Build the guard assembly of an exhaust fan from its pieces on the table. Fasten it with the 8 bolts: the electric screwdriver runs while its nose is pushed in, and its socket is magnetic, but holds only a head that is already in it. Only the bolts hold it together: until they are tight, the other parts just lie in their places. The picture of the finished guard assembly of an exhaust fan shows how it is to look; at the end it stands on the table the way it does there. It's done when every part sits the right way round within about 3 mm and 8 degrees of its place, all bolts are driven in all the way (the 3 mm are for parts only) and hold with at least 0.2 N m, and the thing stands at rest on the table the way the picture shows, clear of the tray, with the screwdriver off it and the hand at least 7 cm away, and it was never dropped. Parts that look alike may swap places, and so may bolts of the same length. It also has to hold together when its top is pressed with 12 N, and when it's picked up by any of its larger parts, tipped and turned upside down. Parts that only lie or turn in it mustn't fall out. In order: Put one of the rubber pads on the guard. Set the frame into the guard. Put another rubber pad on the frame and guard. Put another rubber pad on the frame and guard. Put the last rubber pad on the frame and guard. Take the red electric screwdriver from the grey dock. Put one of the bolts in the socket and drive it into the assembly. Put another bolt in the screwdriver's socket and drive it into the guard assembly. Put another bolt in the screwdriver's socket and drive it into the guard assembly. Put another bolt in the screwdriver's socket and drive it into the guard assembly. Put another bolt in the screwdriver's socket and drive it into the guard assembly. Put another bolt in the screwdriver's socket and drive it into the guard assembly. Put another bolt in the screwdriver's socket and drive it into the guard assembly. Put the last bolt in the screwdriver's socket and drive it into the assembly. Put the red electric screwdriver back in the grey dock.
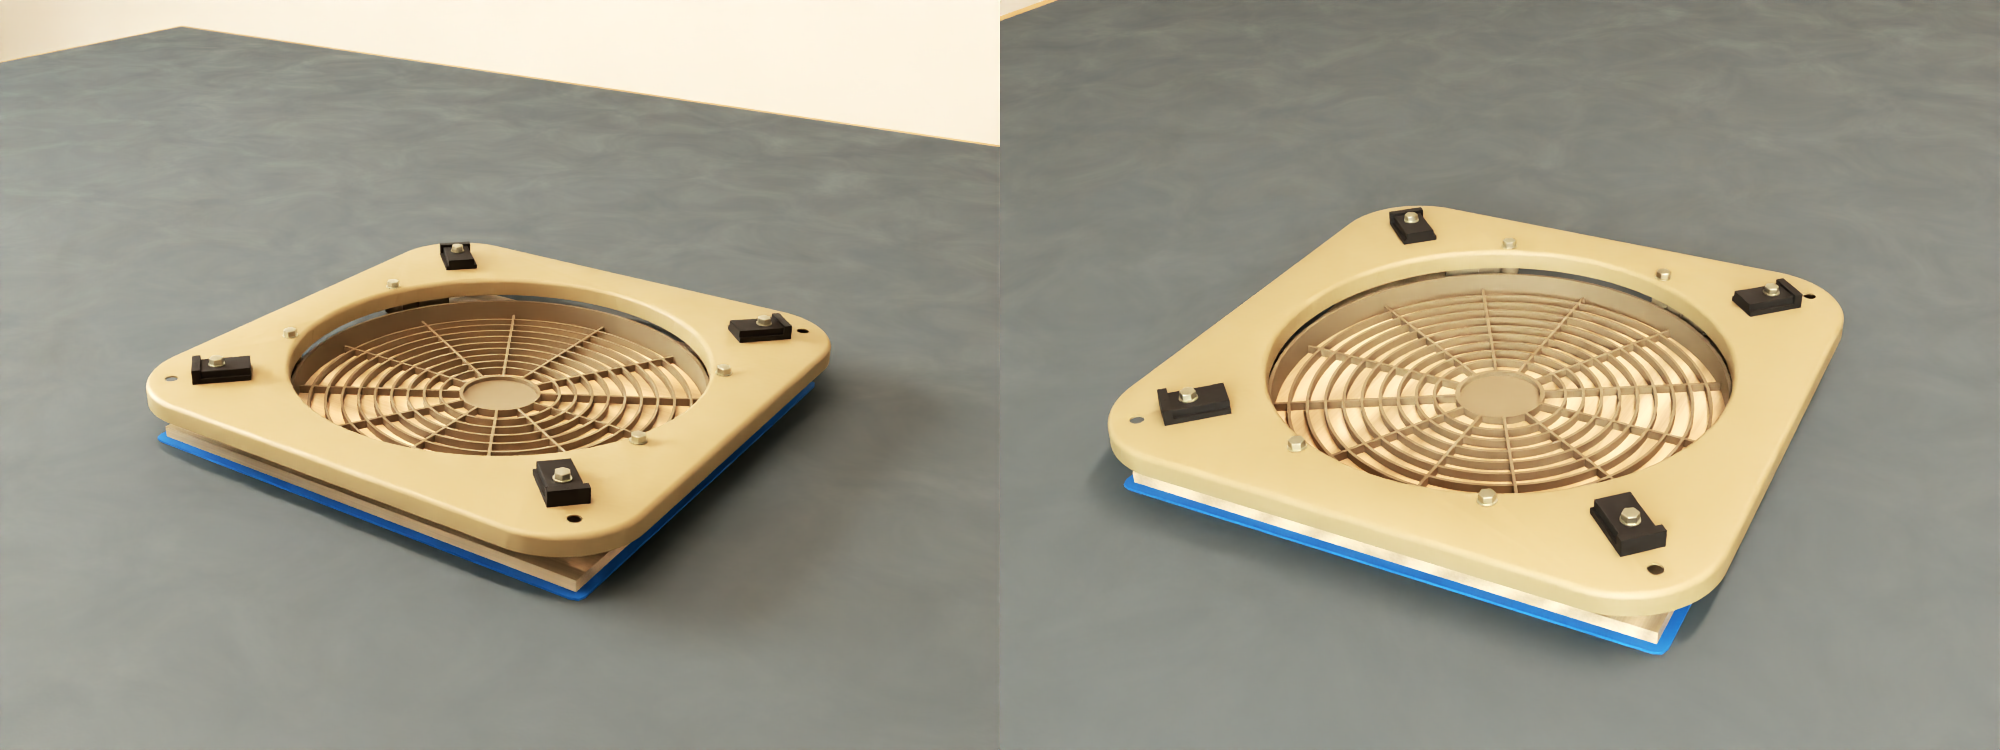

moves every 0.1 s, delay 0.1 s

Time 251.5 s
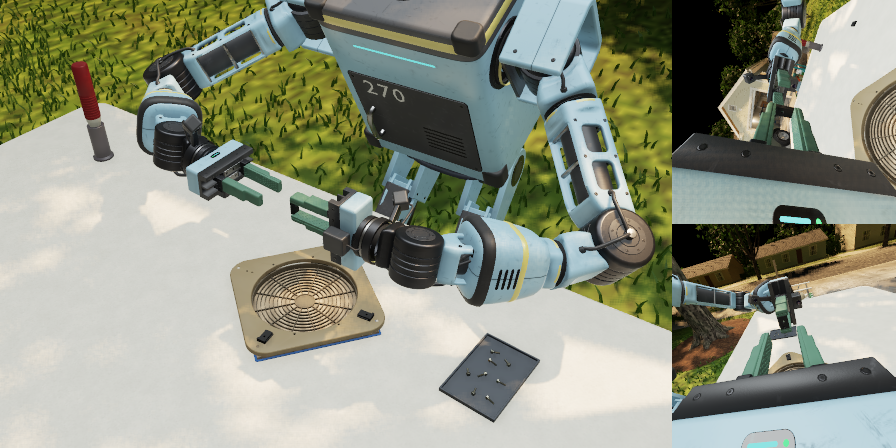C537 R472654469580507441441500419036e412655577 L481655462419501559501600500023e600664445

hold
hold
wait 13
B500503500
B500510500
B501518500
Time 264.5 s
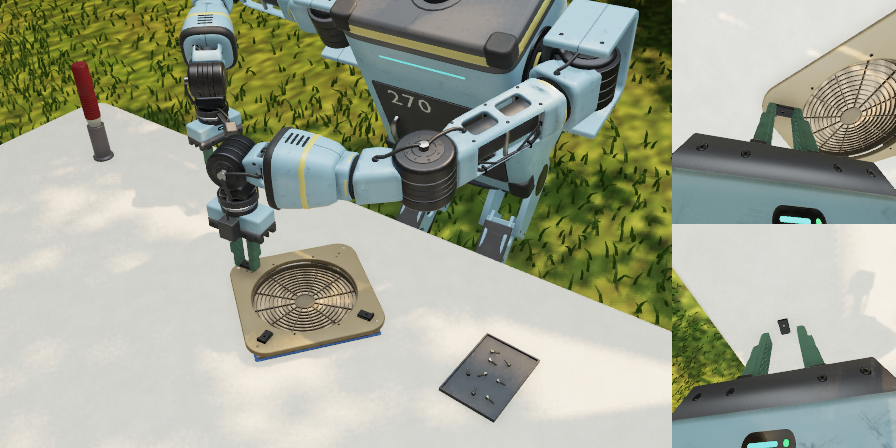C537 R433703564500600500431500428036e435619636 L456701481500600499587499450023e531641465

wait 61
R500501500 L500501500
R500505499 L499503499
R499509499 L499505499
R499512500 L499506499
R499513500 L500505500
R500511500 L500503500
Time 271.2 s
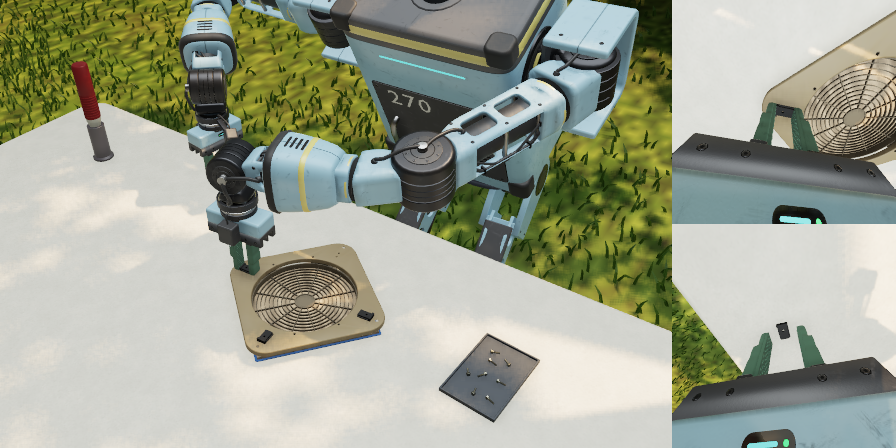C537 R432708564500600500431500428036e434620634 L456703480500600499587499450023e531642465

R501509500 L500502500
R500506500
R499503500
L500501500
R500501501500500500464
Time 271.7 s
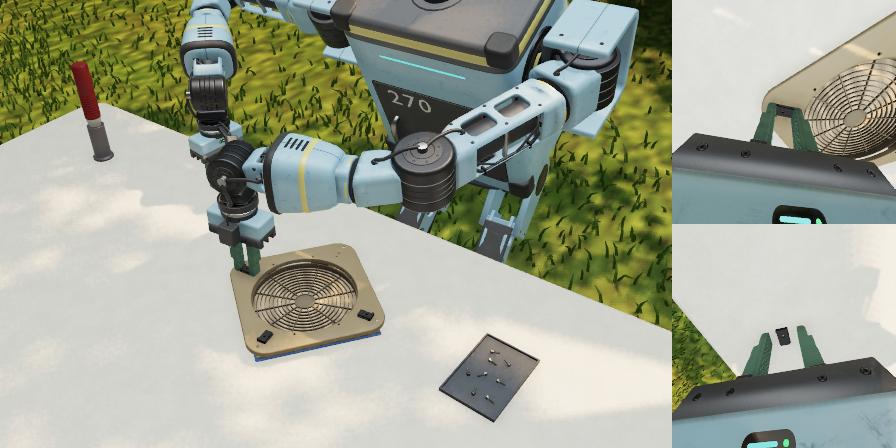C537 R433711564500600500431500428036e433621633 L456703480500600499587499450023e531642465

L500501500
hold
R499501500
hold
hold
hold
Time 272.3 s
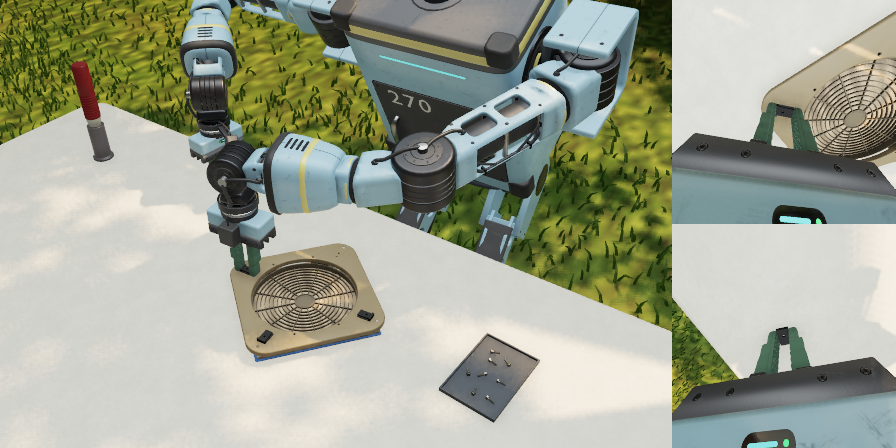C537 R433711564500600500431500428015e433621633 L456703480500600499587499450023e531642465

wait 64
L500501500500500500515
L500501500500500500508
hold
hold
R500498500 L501497499
R500492500 L503493498
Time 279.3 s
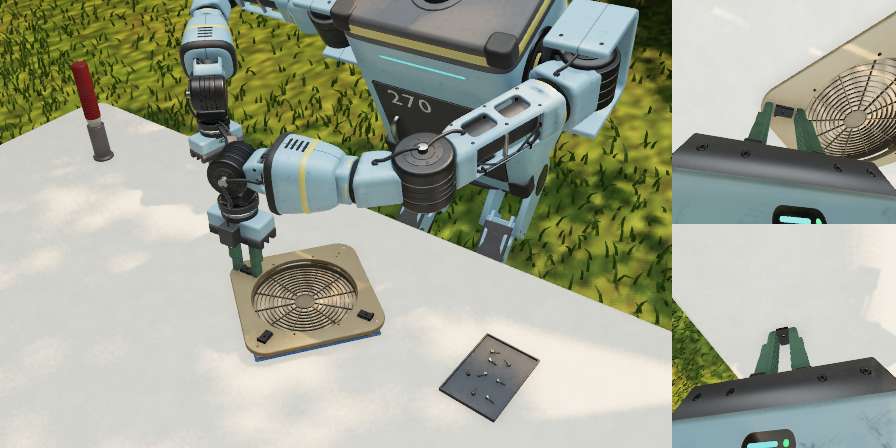C537 R433711564500600500431500428015e433621633 L456703480500600499587499450031e532642465

R500483500 L510488493
R500476500 L521484485
R501476500 L530482477
R501481500 L537482471e534493461
R500488500 L541482469
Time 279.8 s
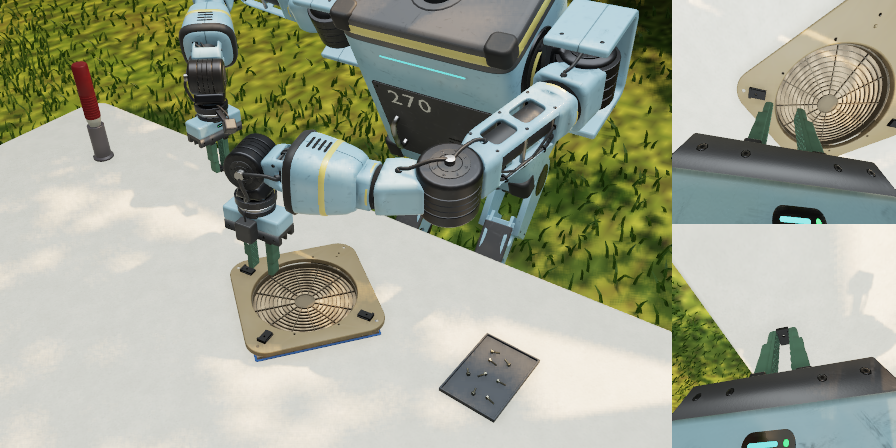C537 R433700564500600500431500428015e436618636 L469695471500600499587500450031e543640449

R499495500 L542483470
R500499500 L542484471
L540484471e539491473
L533486475
L524490482
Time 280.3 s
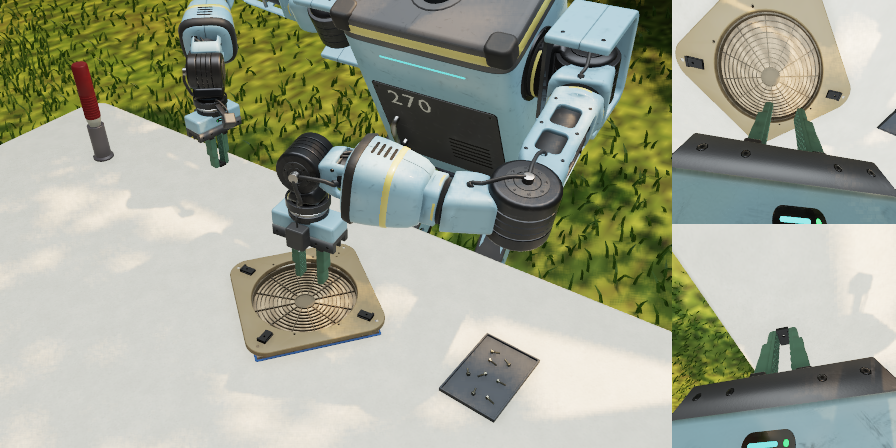C537 R433699564500600500431500428015e437617637 L490686455500600499587500450031e564636433

L514494490
L506498496
hold
hold
hold
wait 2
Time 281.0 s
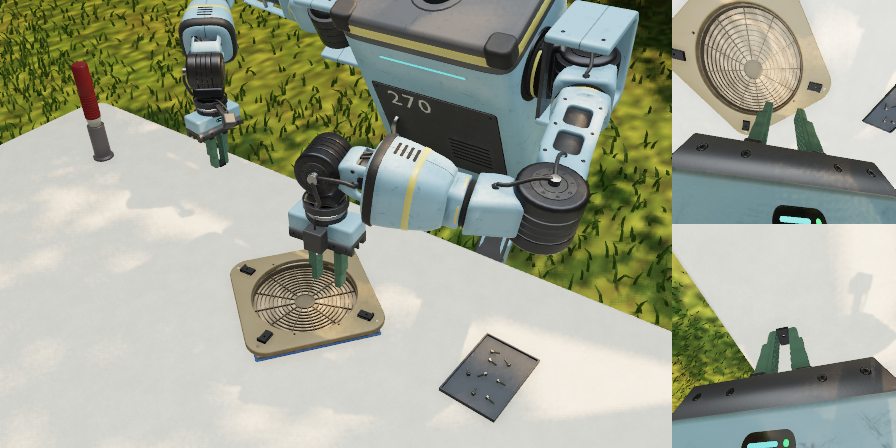C537 R433699564500600500431500428015e437617637 L494685452500600499587499450031e568636432

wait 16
B500498500
B500492500
B500484500
B499477500
B499473500
B499474500
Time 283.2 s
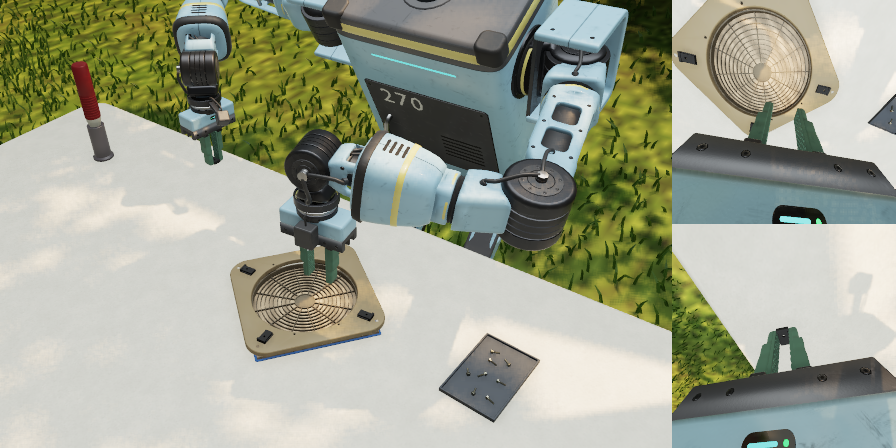C537 R427699569500600500431500428015e429617642 L488685457500600499587499450031e560636437

B500479500
B500487501
hold
hold
hold
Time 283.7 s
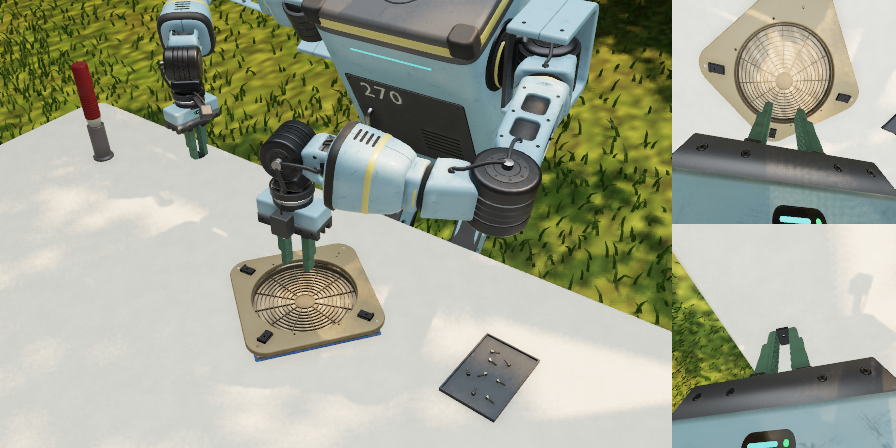C537 R420699574500600500431500428015e424617646 L481685462500600499587499451031e556636441

hold
hold
hold
L500500500
hold
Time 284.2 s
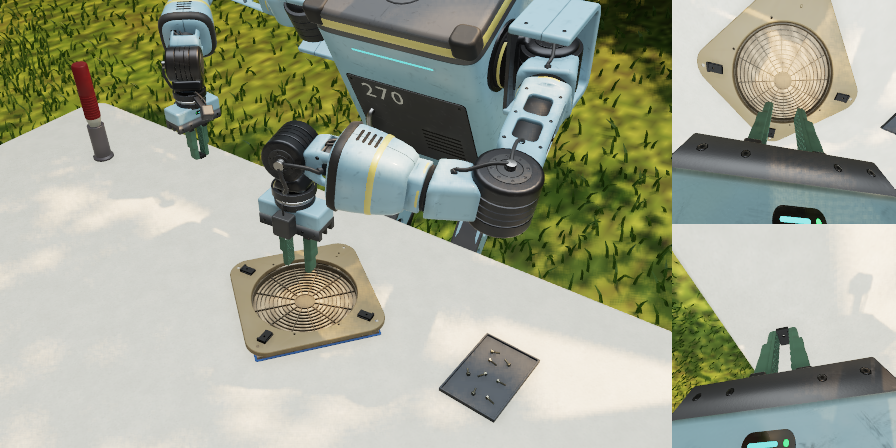C537 R420699573500600500431500428015e424617646 L482684461500600499587499451031e556636441

hold
hold
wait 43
L504498497
L510496492
L520492485
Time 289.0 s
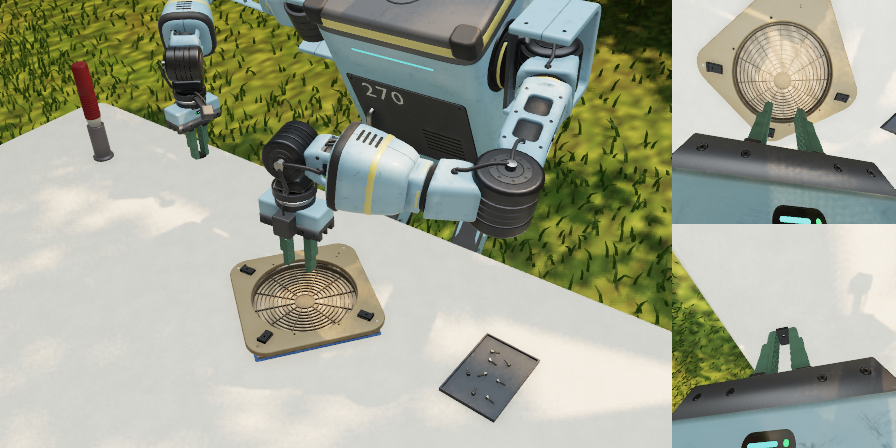C537 R420699573500600500431500428015e424617646 L483684460500600499587499451031e558635440

L530489479
L535487475
L537487473
L538486472e541490492
L540484471
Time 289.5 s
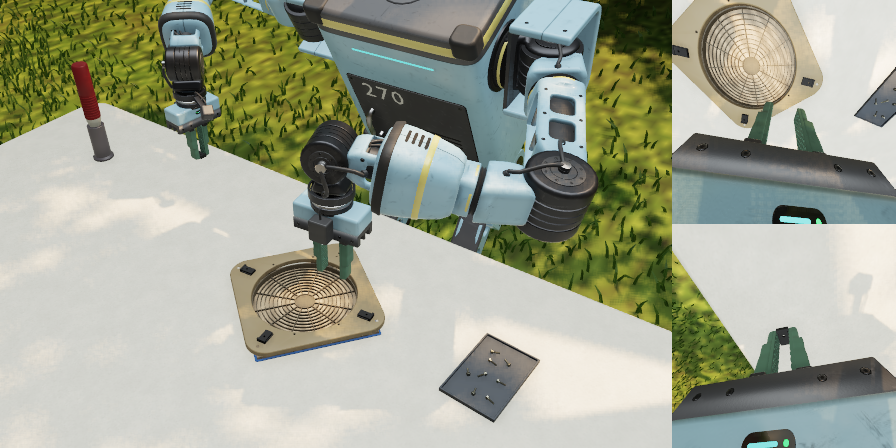C537 R420699573500600500431500428015e424617646 L500678448500600499587500451031e578632434

L539484472
L536486475
L528489481
L518492487
L510496492
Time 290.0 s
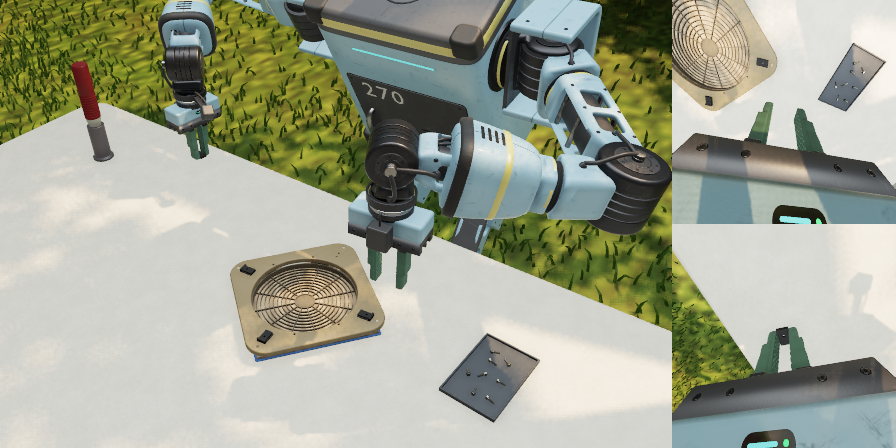C537 R420699573500600500431500428015e424617646 L519670434500600499587500451031e595629434

hold
hold
hold
hold
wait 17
R499498496500499500500
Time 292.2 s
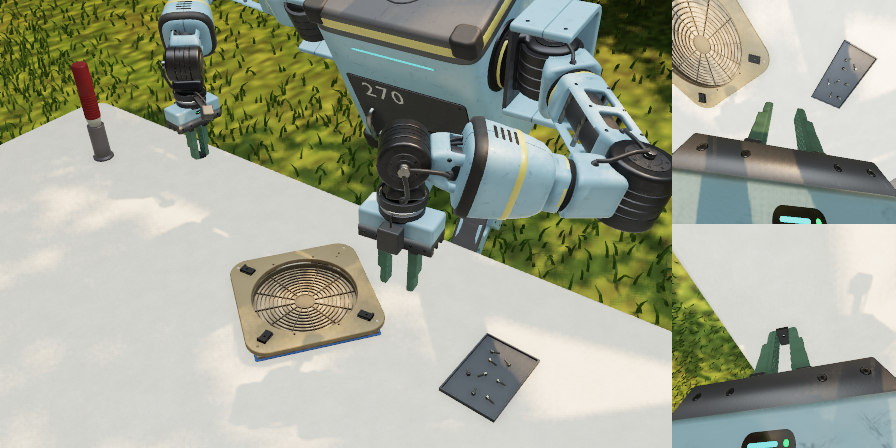C537 R420699573500600500431500428015e424617646 L520669433500600499587499451031e596629434

R499494489500497500500
R501490479500492500500
R504488467500487500500
R511488459500482500500
R520490456500478500500
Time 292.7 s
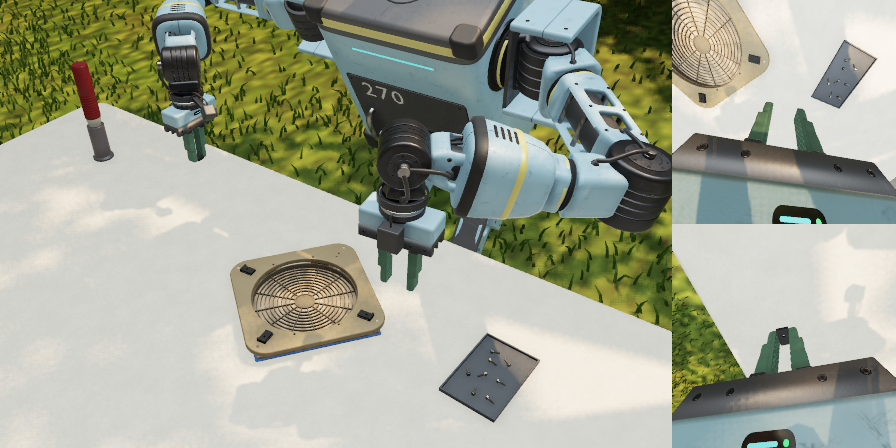C537 R422693560500600500446500416015e416624635 L520669433500600499587499451031e596629434

R527493456500476500500
R531495457500476500500
R532496459500476500500e484520444
R533497460500476500500
R534498460499476499500
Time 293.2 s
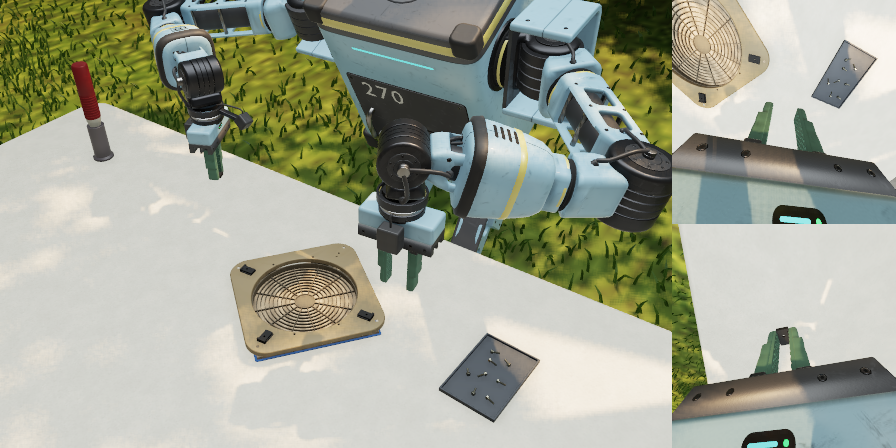C537 R438690536500600500490500401015e405636605 L520669433500600499587499451031e596628434

R536500461500475499500
R537500462500475500500e502512437
R538501462499476500500
R539502462499476500500
R540503463500476500500
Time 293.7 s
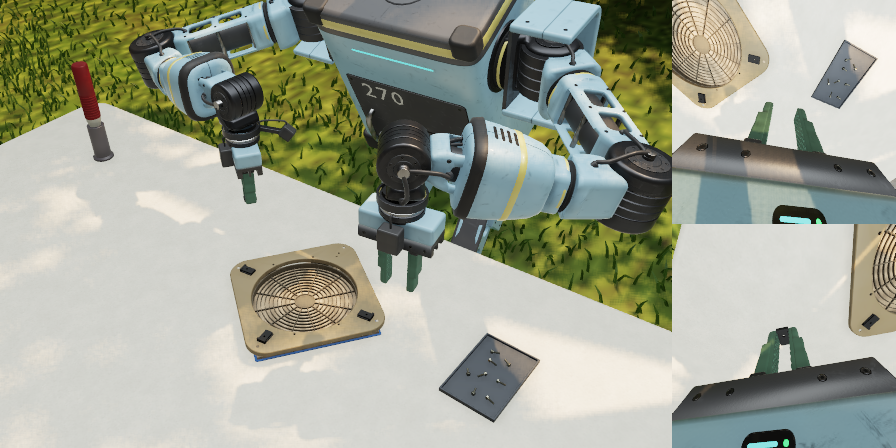C537 R459691515500600500536500407015e408644572 L520669433500600499587499451031e596629434

R540505465500476500500
R541506466499476500500e524503449
R542507469499476500500
R542508471499477500500
R541511477500479499500
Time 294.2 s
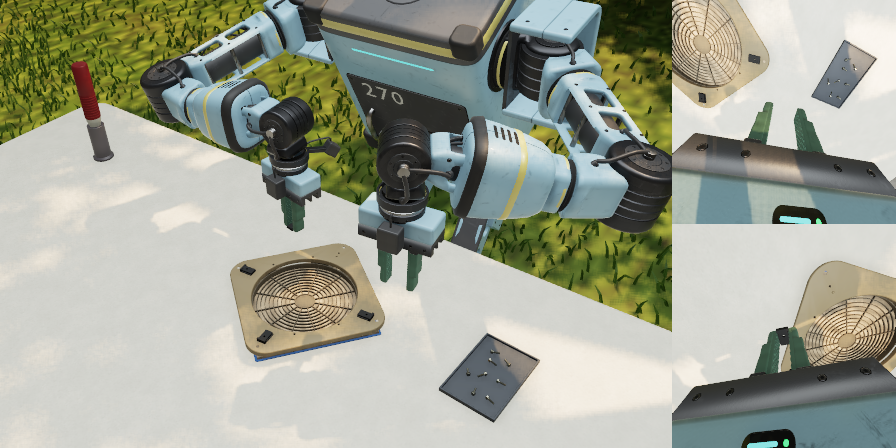C537 R481694496499600500574501432015e421647544 L520669433500600499587499451031e596629434

R540515484500482499500
R533515492499487500500
R523512498499492500500
R513507500500496500500
hold
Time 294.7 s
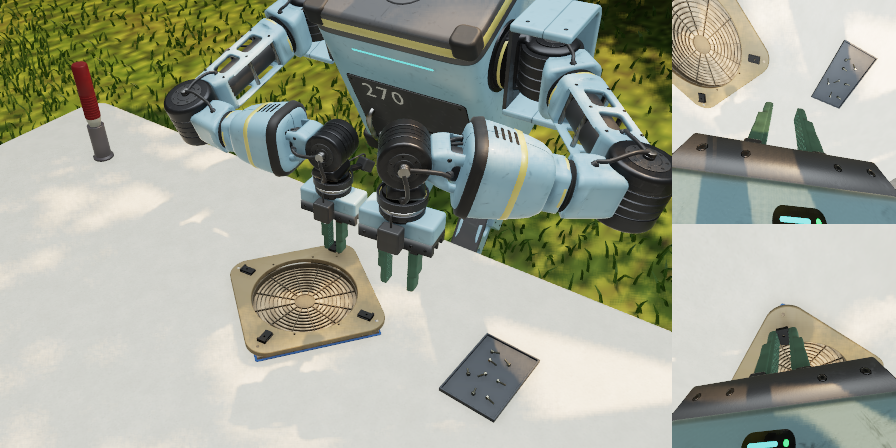C537 R497701492499600500587501450015e432651533 L520669433500600499587499451031e596629434

hold
hold
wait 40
R501501500
R501503500
R500505500
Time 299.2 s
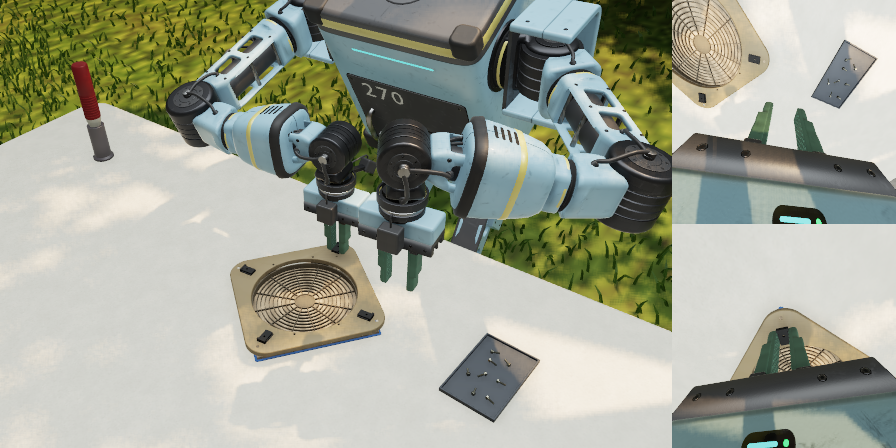C537 R497702492500600500587501450015e433651533 L520669433500600499587499451031e596629434

R500506500
R500505500
R500503500
R500502499
R500502499
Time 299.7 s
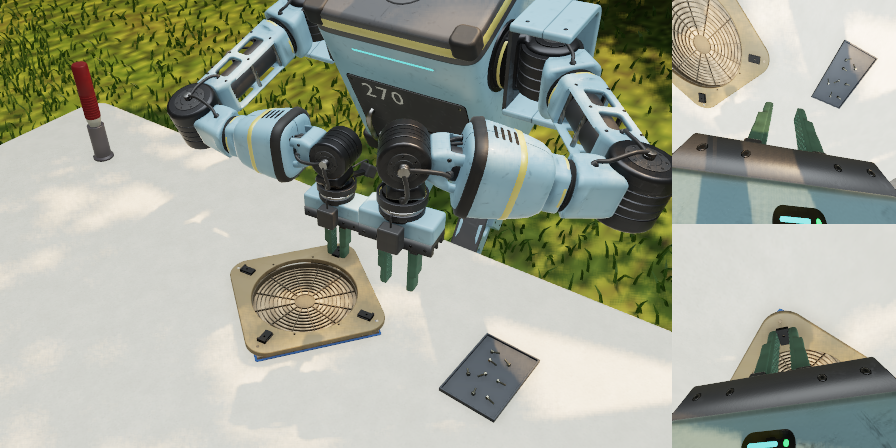C537 R497704492500600500587501450015e433653533 L520669433500600499587499451031e596629434

R500501500e499497500
hold
hold
hold
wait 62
R500501500500500500514
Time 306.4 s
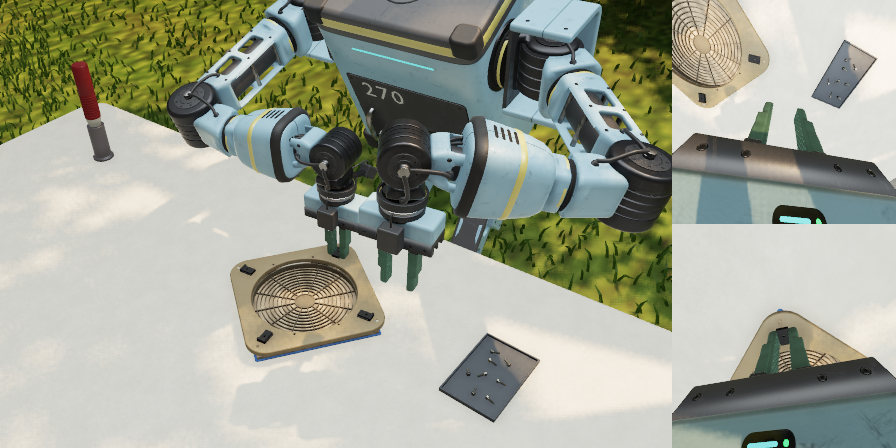C537 R497704492500600500587501450015e433652533 L520669433500600499587499451031e596629434

R500501500500500500508
hold
hold
R500500500
R499497499
R497492499500501500540
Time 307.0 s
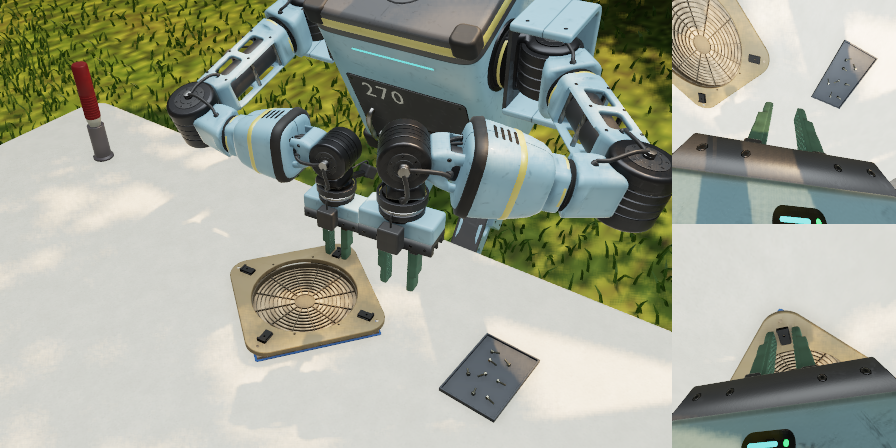C537 R497704492500600500587501450023e433652533 L520669433500600499587499451031e596629434

R489484500500505500540
R478477501500509500540
R467474505500515500500
R460476511500520500500
R457479515500523500500e471488531
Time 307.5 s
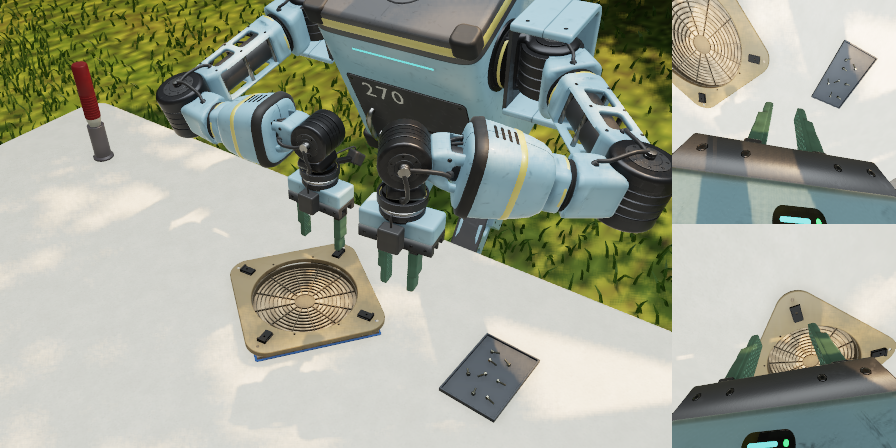C537 R486693493500600500576500435070e423646541 L520669433500600499587499451031e596629434

R456481518500525500500
R456481522501526500500
R456482525501527500500
R456482526500527500500
R456482526500527500500e481486546
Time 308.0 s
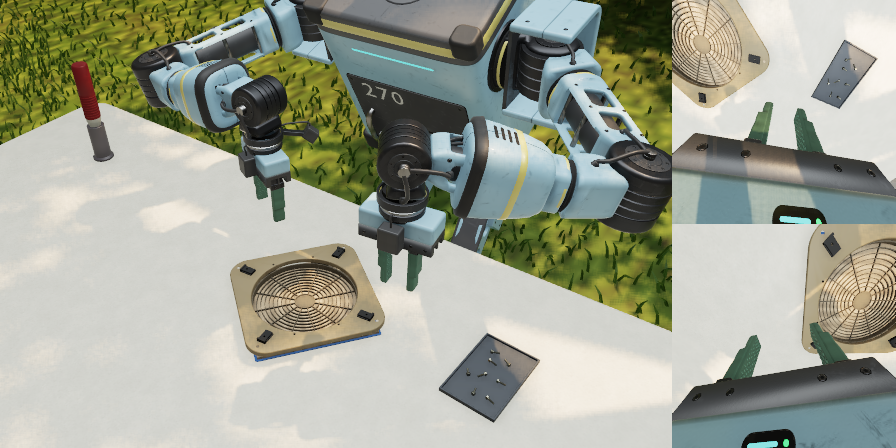C537 R461683505500600500536500407070e409641564 L520669433500600499587499451031e596629434

R456483526501527500500
R457483526501527500500
R457484526500527500500
R457485527500527501500
R457485529501527501500
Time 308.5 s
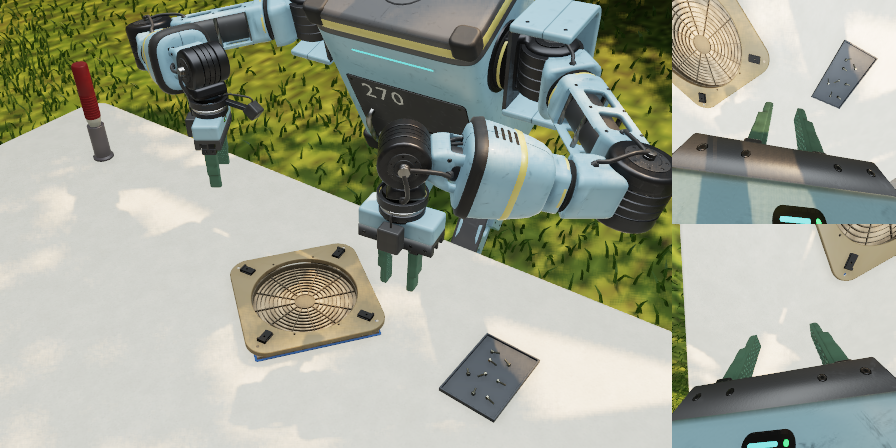C537 R438673520500600500485500401070e404634590 L520669433500600499587499451031e596629434

R458485530501527500500e501485545
R458485530500527500500
R458485530500527500500
R458486531500528500500
R460486532501528500500
